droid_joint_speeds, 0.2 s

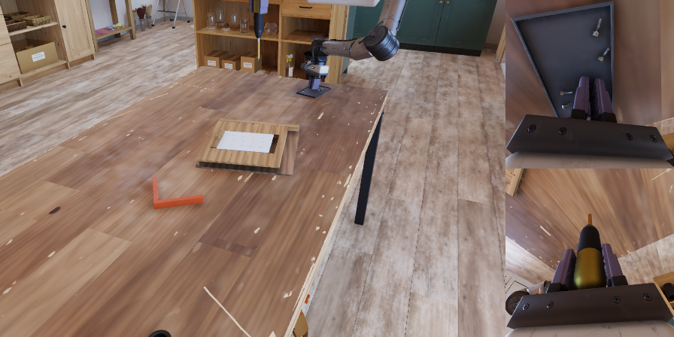R joints 90 57 -83 124 -87 96 -86, 424 -244 380, 1 0 -100, -44 -90 -1, 36. L joints 52 1 -123 112 33 -80 94, 170 -67 18, 13 -9 -99, -57 -82 0, 8. Torso joints 417. Base. Camera 1950 328 650, -80 -31 -51, -36 93 0

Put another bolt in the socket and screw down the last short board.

[0.00, 0.00, 0.00, 0.00, 0.00, 0.00, 0.00, 1.00, 0.00, 0.00, 0.00, 0.00, 0.00, 0.00, 0.00, 0.95, 0.000, 0.000, 0.000, 0.00]
